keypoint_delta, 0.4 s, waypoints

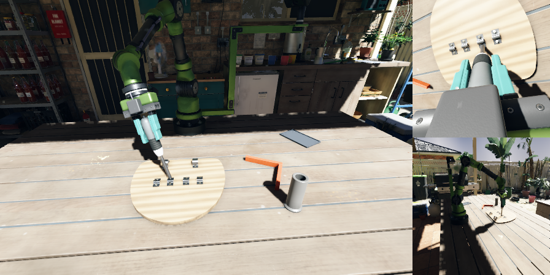R -167 260 500, 26 93 -28, -96 28 5, 32. Camera 422, -1 47 88, 100 2 0

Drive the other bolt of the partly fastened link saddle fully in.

R514497494459514507518494505
